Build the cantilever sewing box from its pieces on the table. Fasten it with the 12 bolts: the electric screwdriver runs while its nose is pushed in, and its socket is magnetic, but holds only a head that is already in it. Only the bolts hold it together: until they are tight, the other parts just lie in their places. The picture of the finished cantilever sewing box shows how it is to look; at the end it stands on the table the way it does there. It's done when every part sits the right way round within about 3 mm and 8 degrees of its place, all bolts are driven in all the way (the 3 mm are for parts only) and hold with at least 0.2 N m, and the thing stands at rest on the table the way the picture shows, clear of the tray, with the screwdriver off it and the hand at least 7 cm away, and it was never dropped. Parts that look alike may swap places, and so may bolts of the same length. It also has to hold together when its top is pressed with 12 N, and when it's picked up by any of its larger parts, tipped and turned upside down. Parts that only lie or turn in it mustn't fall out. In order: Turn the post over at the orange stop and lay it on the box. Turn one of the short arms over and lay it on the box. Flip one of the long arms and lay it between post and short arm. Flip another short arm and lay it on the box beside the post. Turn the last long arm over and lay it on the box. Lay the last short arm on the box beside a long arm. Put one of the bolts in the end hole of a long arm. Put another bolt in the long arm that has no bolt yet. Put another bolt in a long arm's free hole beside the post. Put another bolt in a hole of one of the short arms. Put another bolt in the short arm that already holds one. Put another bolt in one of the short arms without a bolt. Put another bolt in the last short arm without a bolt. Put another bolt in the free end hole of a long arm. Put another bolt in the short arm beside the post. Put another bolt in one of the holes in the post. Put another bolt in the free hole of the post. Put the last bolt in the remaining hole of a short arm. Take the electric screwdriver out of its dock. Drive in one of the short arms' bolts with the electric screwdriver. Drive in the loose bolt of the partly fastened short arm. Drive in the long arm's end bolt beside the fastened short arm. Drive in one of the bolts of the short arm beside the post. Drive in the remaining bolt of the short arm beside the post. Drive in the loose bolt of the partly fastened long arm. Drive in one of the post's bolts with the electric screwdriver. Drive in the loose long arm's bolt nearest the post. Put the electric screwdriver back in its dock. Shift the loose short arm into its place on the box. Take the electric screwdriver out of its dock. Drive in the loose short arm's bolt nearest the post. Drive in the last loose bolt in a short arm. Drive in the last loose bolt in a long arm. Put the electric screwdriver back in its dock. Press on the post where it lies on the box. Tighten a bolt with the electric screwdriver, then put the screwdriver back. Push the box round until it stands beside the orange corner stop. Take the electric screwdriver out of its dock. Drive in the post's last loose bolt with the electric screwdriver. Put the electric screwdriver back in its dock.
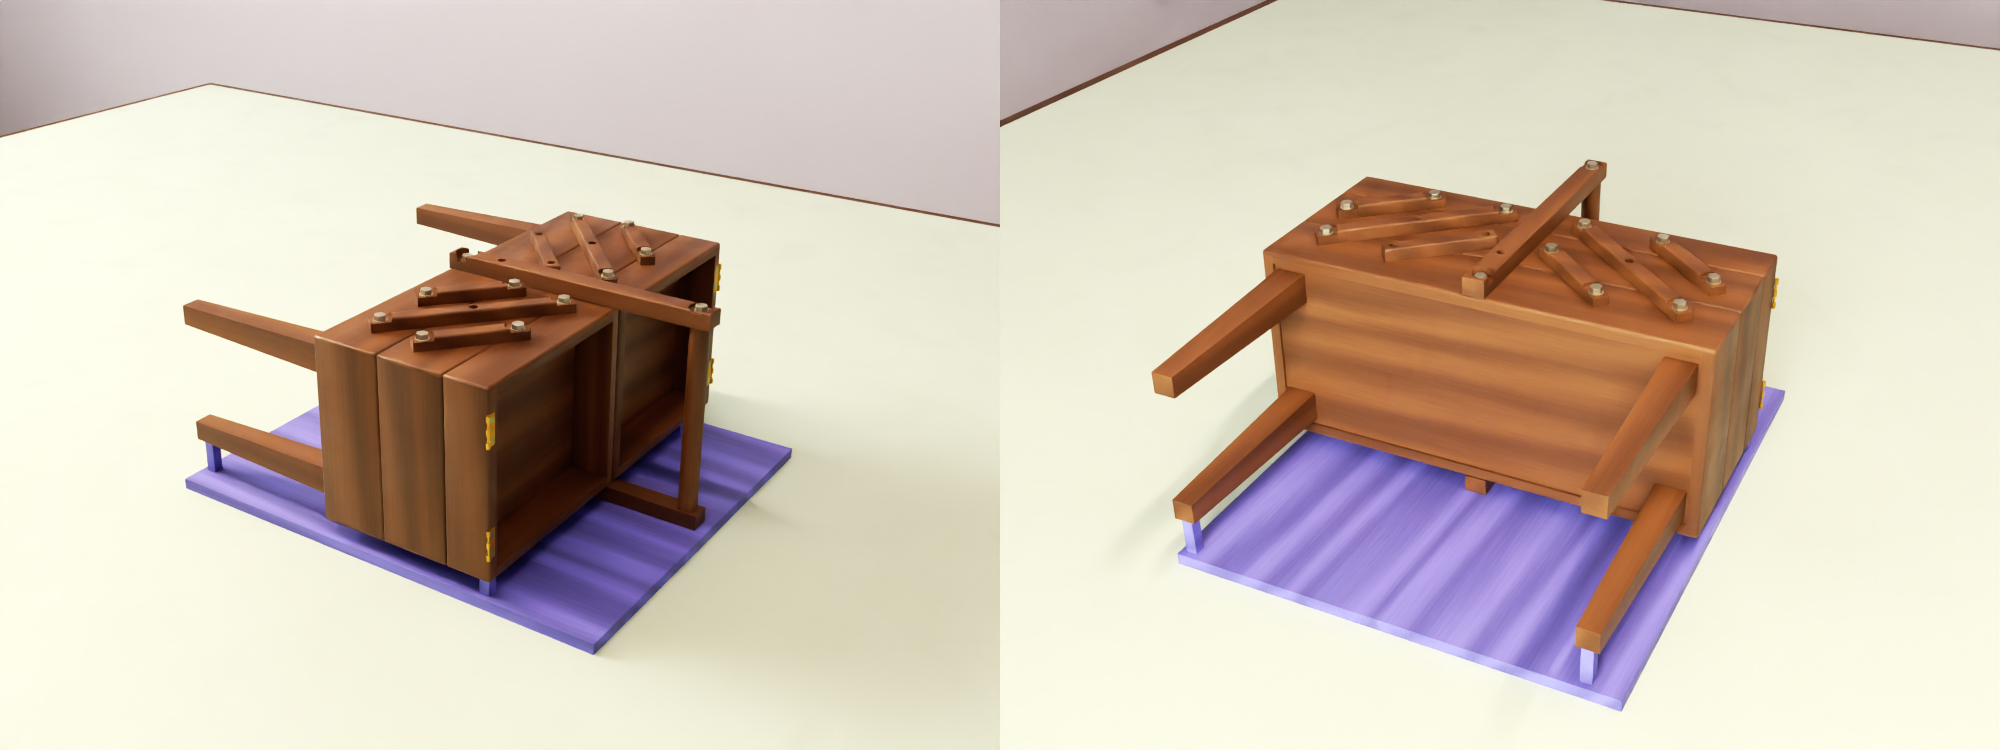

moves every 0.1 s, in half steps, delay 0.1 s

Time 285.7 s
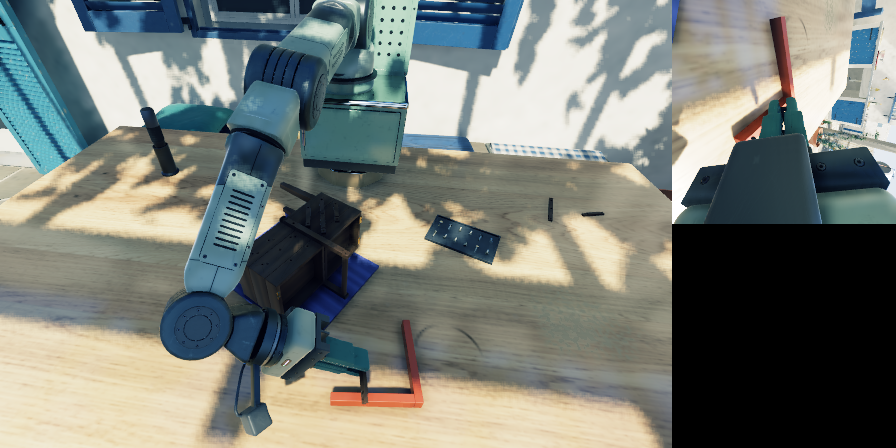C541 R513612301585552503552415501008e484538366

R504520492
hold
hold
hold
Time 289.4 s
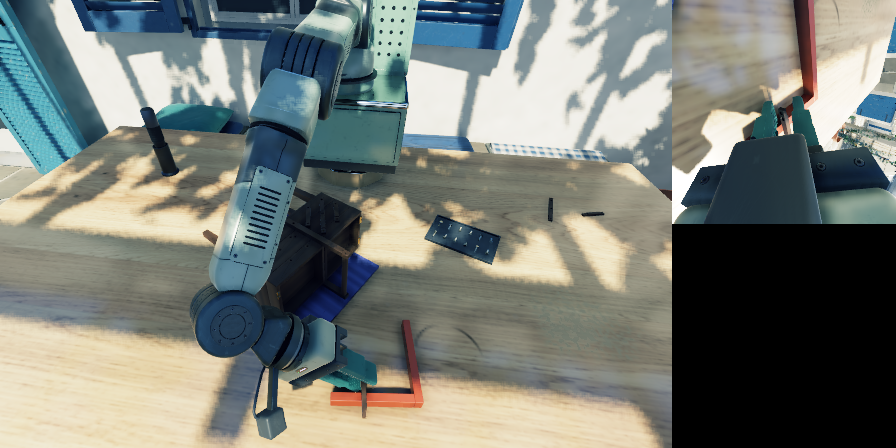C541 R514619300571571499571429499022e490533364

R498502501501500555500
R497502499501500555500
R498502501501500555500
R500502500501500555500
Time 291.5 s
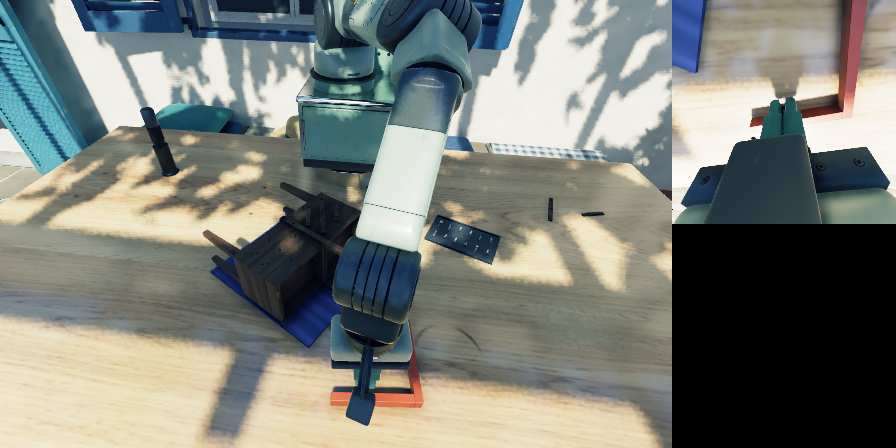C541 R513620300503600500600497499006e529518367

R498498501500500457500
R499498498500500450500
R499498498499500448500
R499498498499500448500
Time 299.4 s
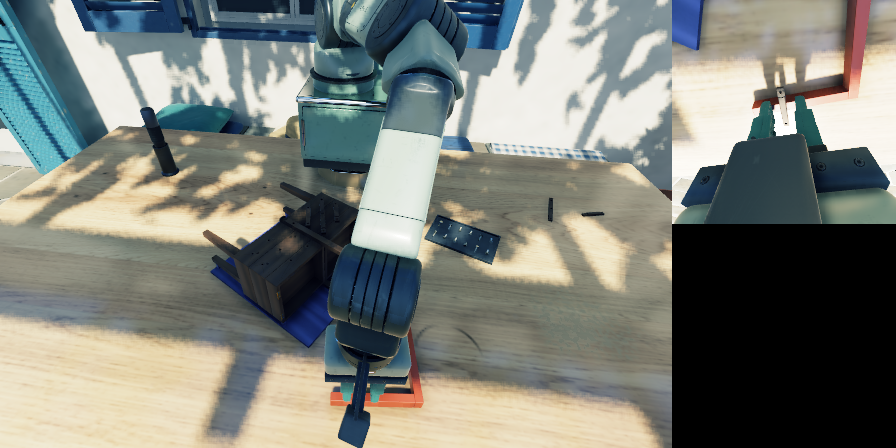C541 R511618295500600500600500497021e527522366

R499508498500504500500
R499506498
R500504500500502500487
R500502500
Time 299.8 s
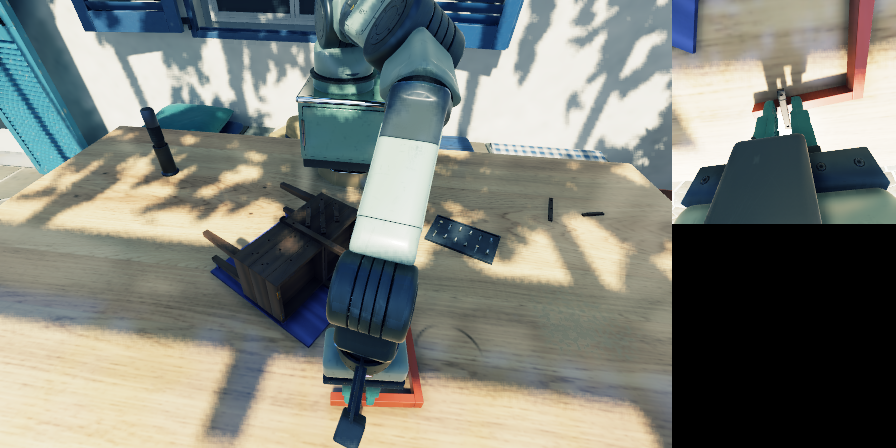C541 R511619295500600500600500495012e526523366

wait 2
R500500500500500500497
R498492501500496500504
R498480504500492500500
R496464508500478500500
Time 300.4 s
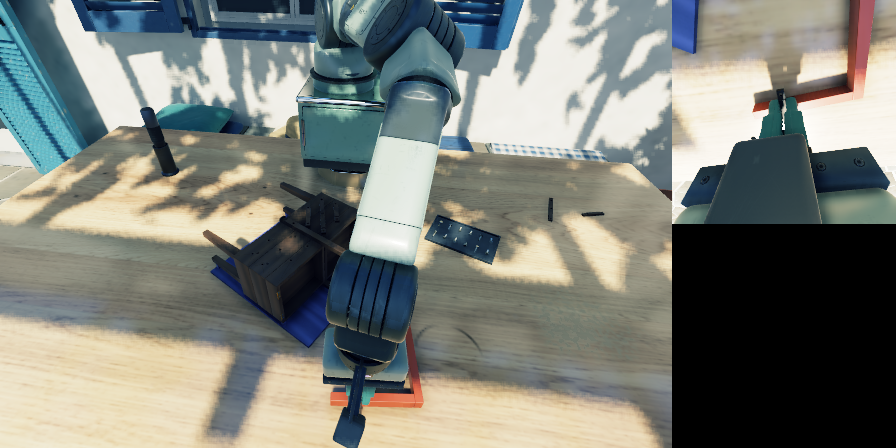C541 R511619295500600500600500495008e526523366

R493448514500462500500
R489446519500450500500
R486452522500442500500
R487462523501438502500
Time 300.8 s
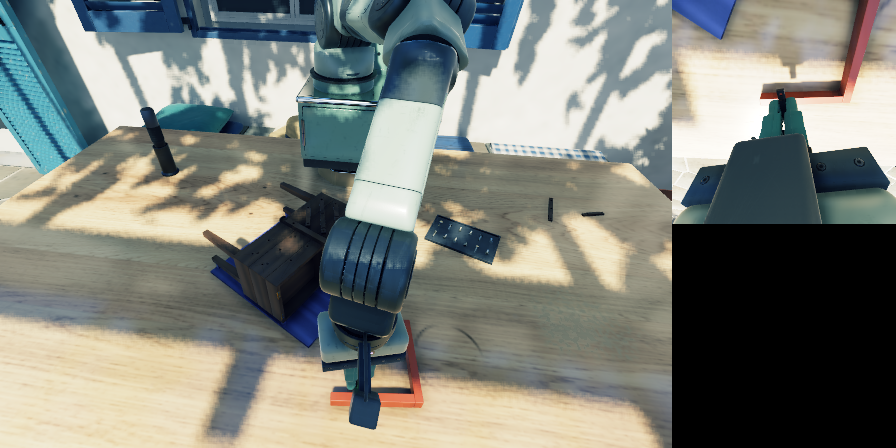C541 R509610297500600499598500519008e527513367

R487468523501438502500
R488472525502438499500
R484474526500436500500
R486476526500436500500
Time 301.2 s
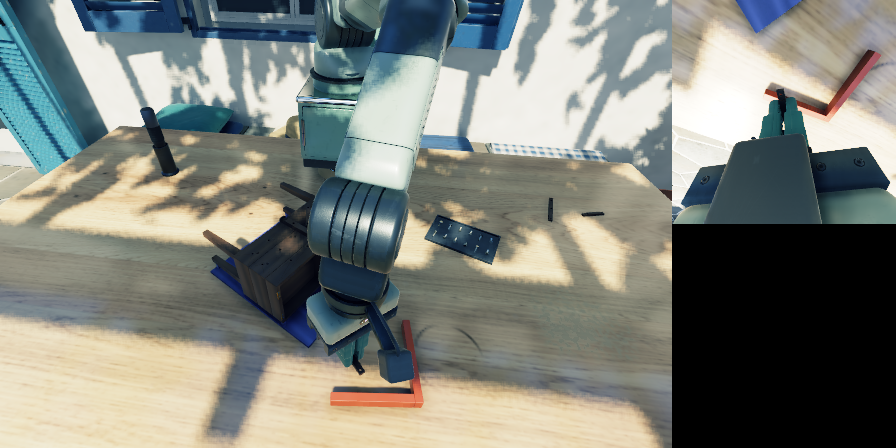C541 R506603302500600500581500559008e525502370

R488480525500436500500
R487482523500438500500
R487484523502440499500
R488484522503438501500
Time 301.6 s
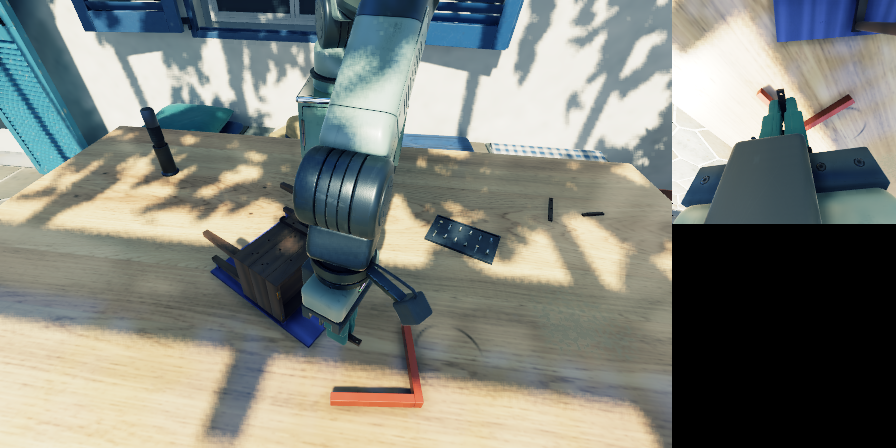C541 R503598307500600499546501589008e522493372

R485484524500436500500
R486486526500438500500
R485486524500438500500
R487486523500438500500
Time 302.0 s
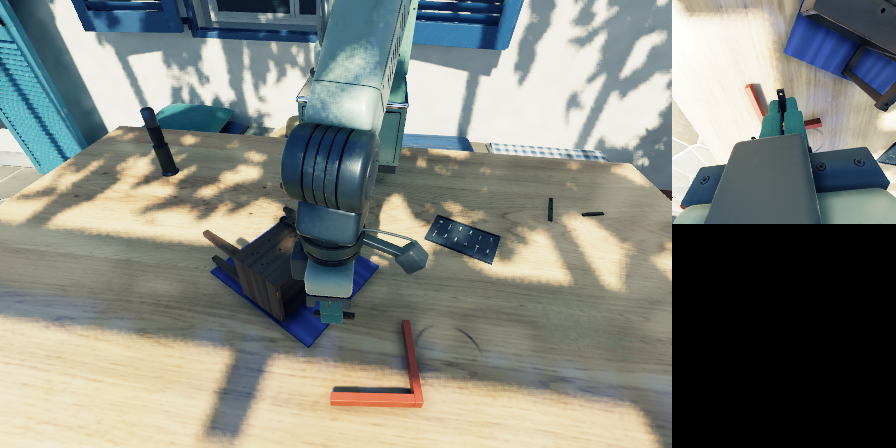C541 R501595312500600500503500600008e517486375

R487486523500438500500
R487490523500438500500
R484490523500438500500
R485490524502438499500
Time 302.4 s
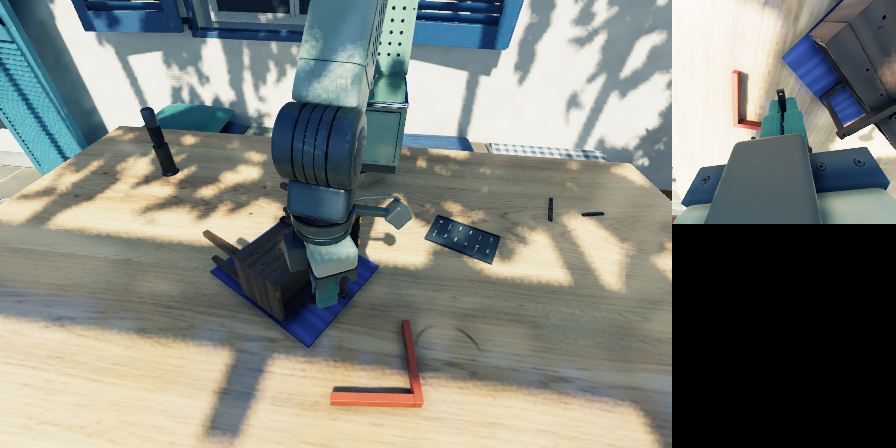C541 R498593317500600499459501591008e511481377

R487490523500438500500
R487490523500438500500
R488492525500438500500
R488492525500438500500
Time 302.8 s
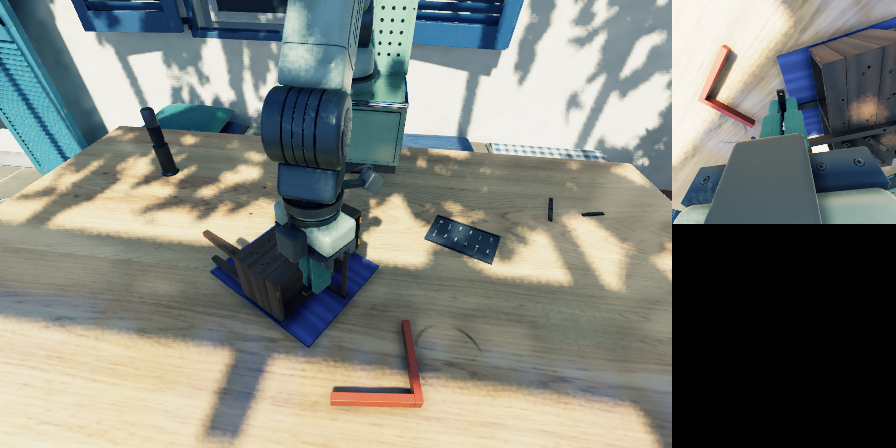C541 R495591322500600500424501565008e505476380

R485492524501436502500
R487492523501438502500
R487494523500438500500
R487494523500438500500
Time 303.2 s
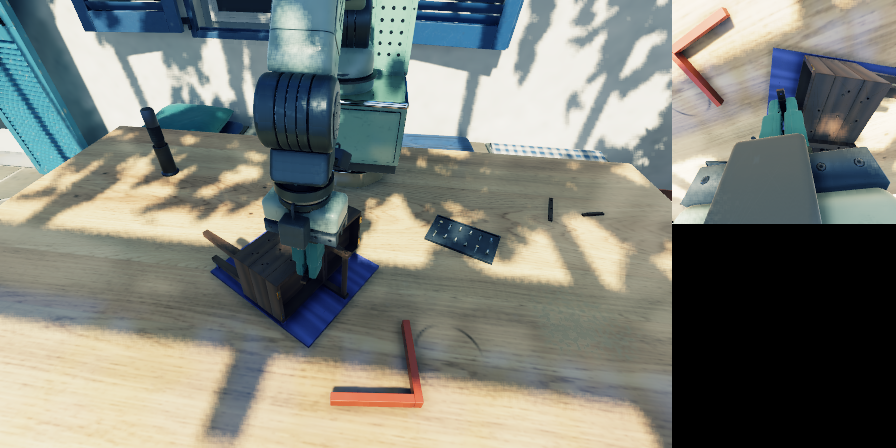C541 R492589327500600500403500525008e500472384

R485494524500438500500
R486494526500436500500
R486496526502438499500
R487496523502438499500
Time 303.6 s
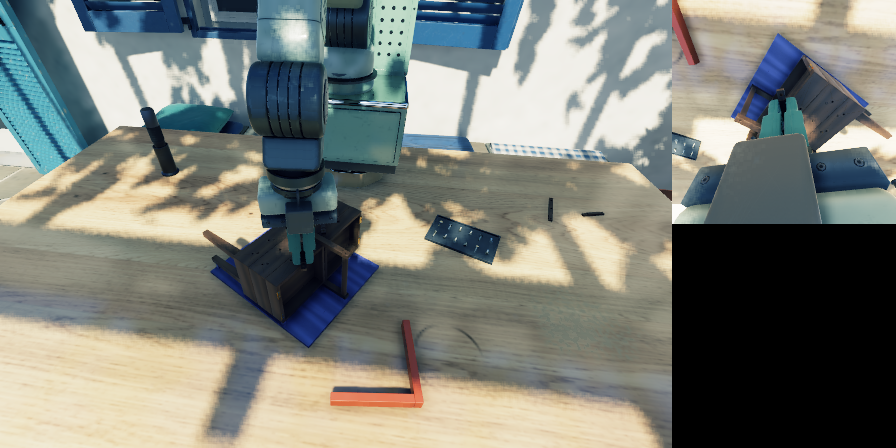C541 R489588332500600499402500480008e493469387

R487498523500438500500
R487498523500438500500
R487498523500438500500
R485498524500438500500
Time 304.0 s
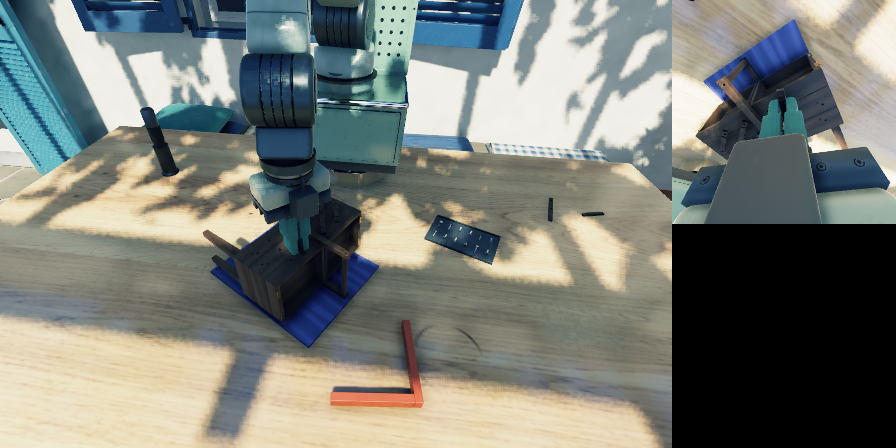C541 R486587337500600500420500440008e487467390

R487500523500438500500
R487502523500438500500
R487502523500438500500
R487504523500438500500
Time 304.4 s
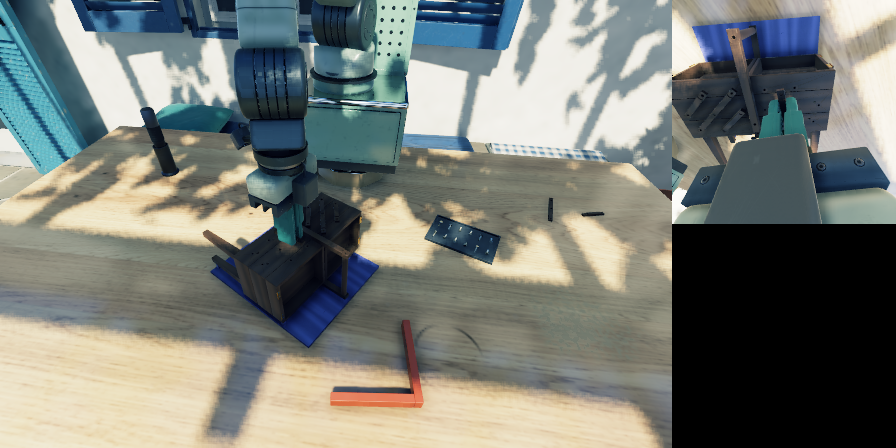C541 R483587342500600500454500411008e481466394

R487506523500438500500
R487510523500440500500
R487514523500444500500
R491516518500456500500
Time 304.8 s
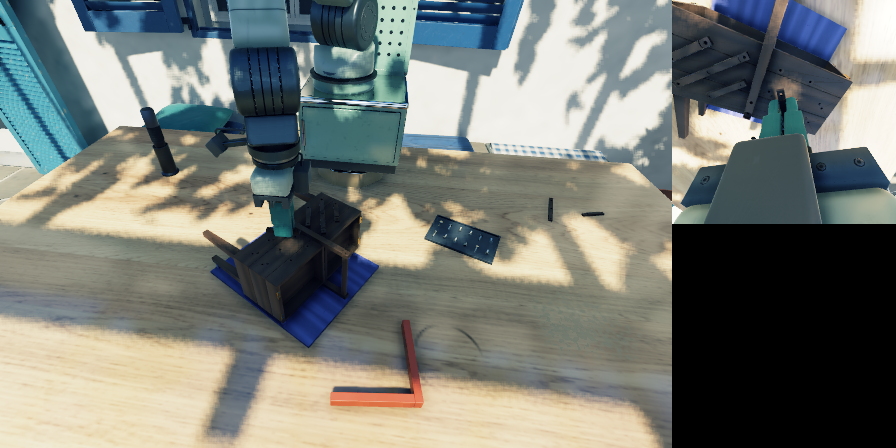C541 R481588347500600500497500400008e475465397

R495514511500472500500
R498510504500484500500
R498504501
hold
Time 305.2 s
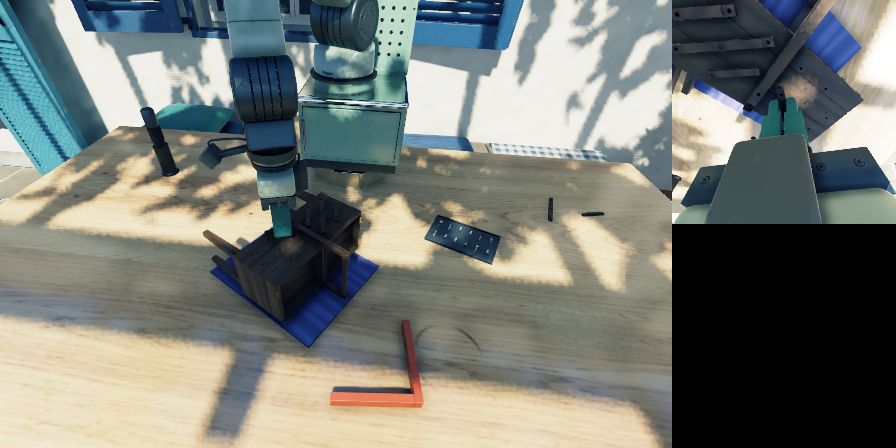C541 R479591349500600500521500402008e472467397

hold
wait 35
R500502500
R500506500
R500510500
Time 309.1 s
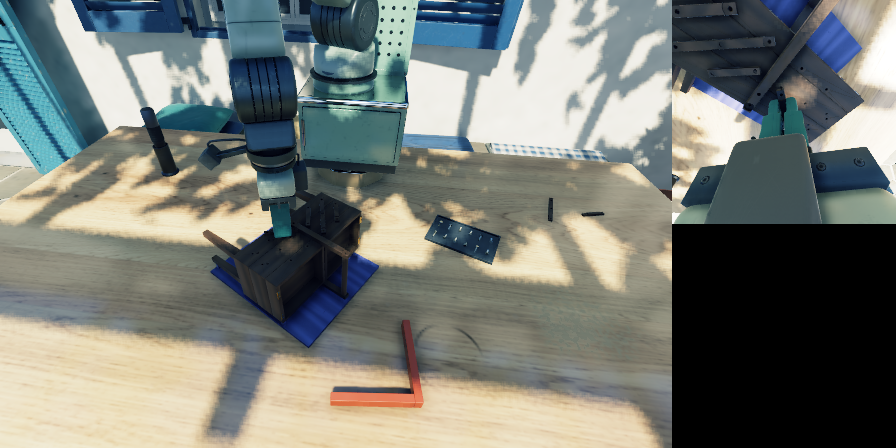C541 R479592349500600500521500402008e471467397

R500512500
R501512502
R501510502
R500506500
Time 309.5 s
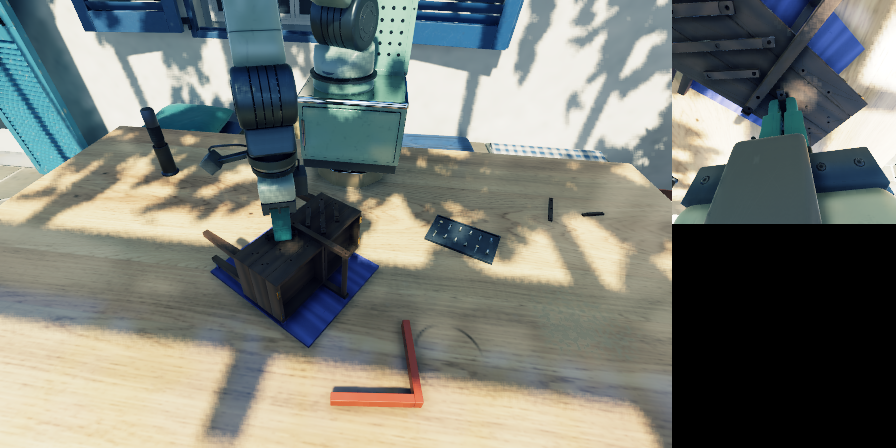C541 R479594349500600500521500402008e471468396

R499504498
hold
R500502500
R500502500
